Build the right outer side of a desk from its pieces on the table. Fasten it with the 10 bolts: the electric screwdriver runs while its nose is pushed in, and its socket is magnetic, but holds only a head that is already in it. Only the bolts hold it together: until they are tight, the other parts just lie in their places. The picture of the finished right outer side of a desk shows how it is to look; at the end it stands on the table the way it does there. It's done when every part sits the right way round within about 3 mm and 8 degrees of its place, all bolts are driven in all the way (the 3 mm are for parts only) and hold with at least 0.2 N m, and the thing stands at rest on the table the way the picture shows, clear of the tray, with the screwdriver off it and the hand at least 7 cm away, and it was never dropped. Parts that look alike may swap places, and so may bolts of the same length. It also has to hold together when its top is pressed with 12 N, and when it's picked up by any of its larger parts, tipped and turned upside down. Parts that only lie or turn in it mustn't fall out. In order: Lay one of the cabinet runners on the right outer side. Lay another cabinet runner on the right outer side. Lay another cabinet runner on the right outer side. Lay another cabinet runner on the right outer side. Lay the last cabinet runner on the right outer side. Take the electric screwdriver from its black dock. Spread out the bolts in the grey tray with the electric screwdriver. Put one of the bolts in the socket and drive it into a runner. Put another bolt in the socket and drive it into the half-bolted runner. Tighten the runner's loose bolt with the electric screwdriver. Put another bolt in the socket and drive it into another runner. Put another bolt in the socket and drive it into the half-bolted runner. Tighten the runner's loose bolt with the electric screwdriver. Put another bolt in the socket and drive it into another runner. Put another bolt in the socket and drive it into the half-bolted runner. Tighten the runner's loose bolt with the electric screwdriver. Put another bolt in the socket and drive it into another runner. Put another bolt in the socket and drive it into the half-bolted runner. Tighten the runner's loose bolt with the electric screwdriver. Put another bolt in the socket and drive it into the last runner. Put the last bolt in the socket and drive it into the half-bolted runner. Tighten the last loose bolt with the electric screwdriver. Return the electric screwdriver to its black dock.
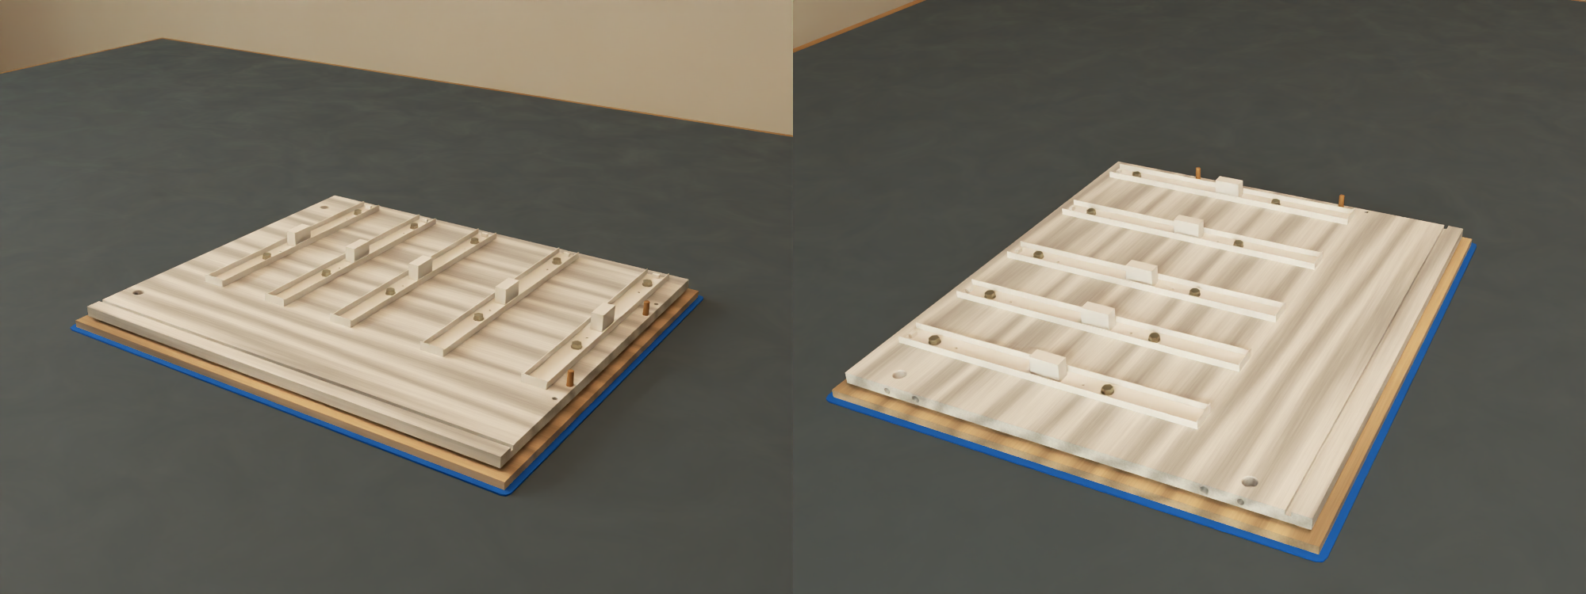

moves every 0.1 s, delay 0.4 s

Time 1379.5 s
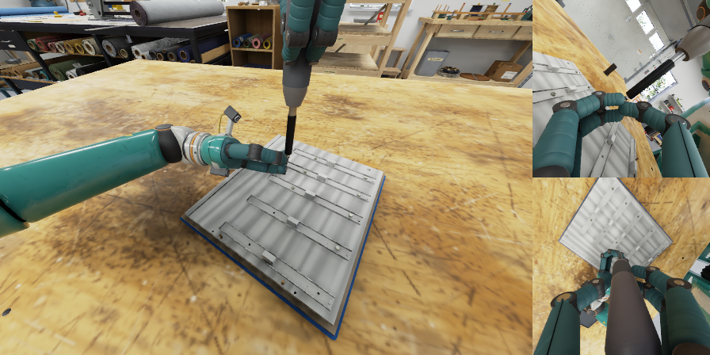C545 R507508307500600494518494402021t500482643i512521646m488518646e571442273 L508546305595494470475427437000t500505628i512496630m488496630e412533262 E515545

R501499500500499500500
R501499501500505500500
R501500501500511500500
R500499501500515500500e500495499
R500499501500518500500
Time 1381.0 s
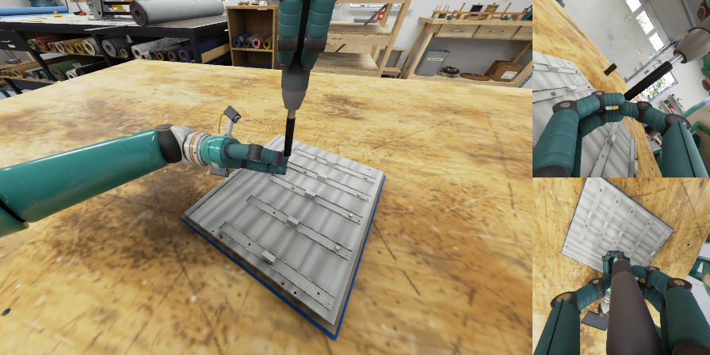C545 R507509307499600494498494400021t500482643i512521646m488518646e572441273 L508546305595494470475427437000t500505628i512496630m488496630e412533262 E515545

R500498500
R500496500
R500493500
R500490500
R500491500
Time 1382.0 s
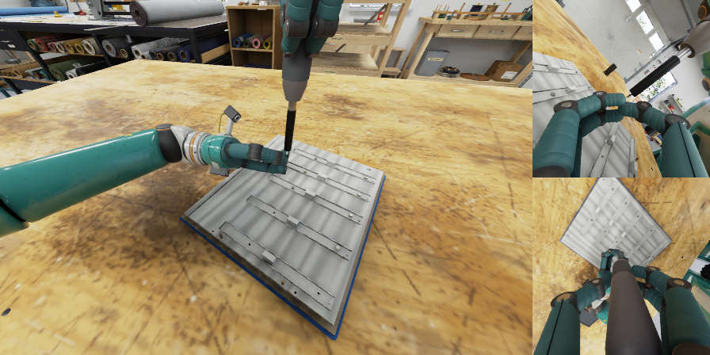C545 R507506307500600494517495402021t500482643i512521646m488518646e571440273 L508546305595494470475427437000t500505628i512497629m488496630e412533262 E515545

hold
hold
hold
hold
hold
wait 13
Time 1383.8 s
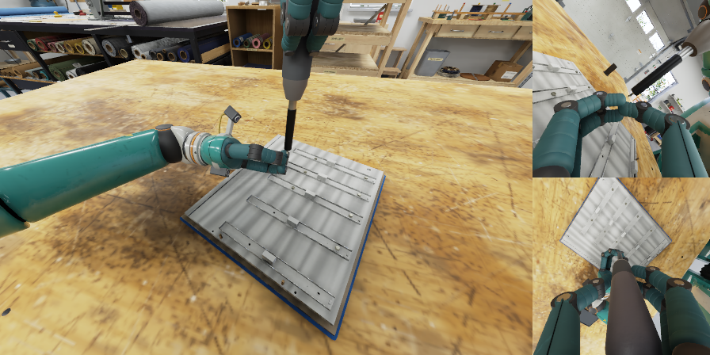C545 R507506307500600494517495402021t500482643i512521646m488518646e571440273 L508546305595494470475427437000t500505628i512497629m488496630e412533262 E515545

hold
hold
hold
hold
hold
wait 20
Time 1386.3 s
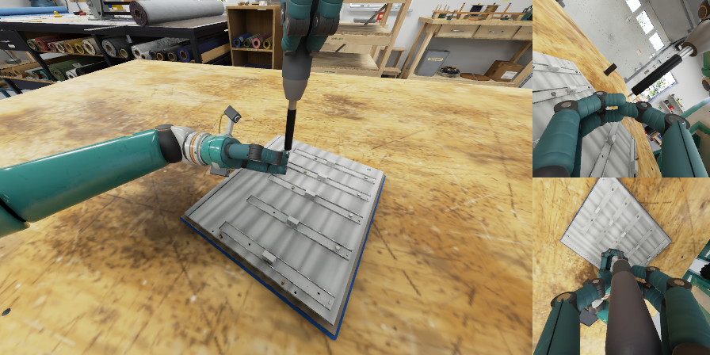C545 R507506307500600494517495402021t500482643i512521646m488518646e571440273 L508546305595494470475427437000t500505628i512497629m488496630e412533262 E515545

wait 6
R500497500 L497500500
R499495499 L494500501
R498498496 L489500504497500503500
R497506491 L484501506492500507500t500499500m500501500
R494519484 L479503509484500514500t500498499m500502499
R491529479 L475504511478499520500i500501500
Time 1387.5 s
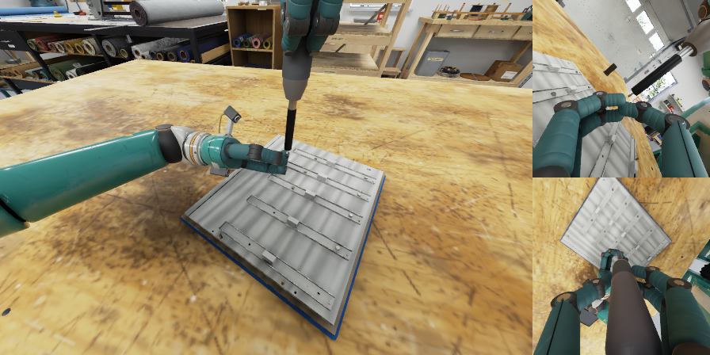C545 R507506307500600494517494402021t500482643i512521646m488518646e571440273 L508546305595494470475427437000t500505628i512497629m488496630e412533262 E515545

R491533479 L472503514474498524500
R494532482 L471503515473496525500t500499499m500502499
R497525488 L471503515472494525500
R499519494 L471503514472492525500t500498499
R499512498 L472503514473490525500
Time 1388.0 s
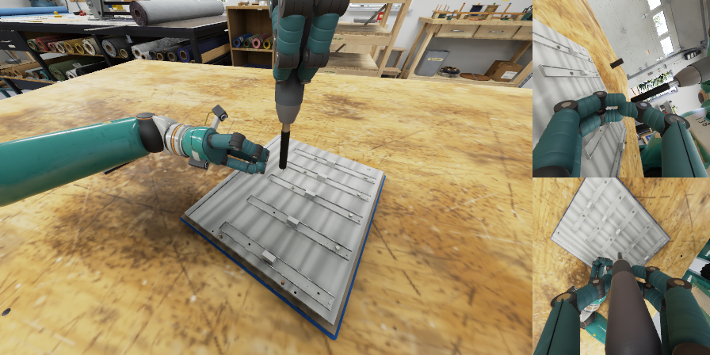C545 R504513301500600494517495402021t500482643i512521646m488518646e571443273 L498548309595506471491412454000t500505628i512497629m488496630e403527265 E515545

R499509499 L472503514474488525500
R499505500 L470503514475486524500t500501500i500499500m500500499
R499502500 L469504514476484524500t500504501i500495501m500497501
R500500500 L471503515476482524500t500506501i500493501m500495501
L472502515477481524500t500505501m500495501
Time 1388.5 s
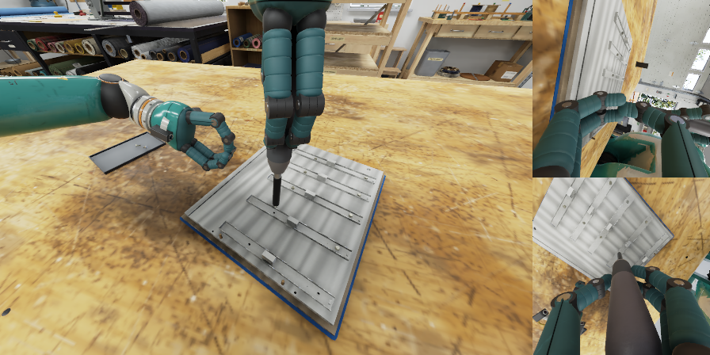C545 R502526295500600494517495402021t500482643i512521646m488518646e571449275 L483550317590534472537407505000t500504628i512498629m488496630e390512272 E515545

L471502514478479523500
L470502514479477523500
L471503514481476523500
L472503514482475523500t500501500i500499500m500499500
L473504514484473521500
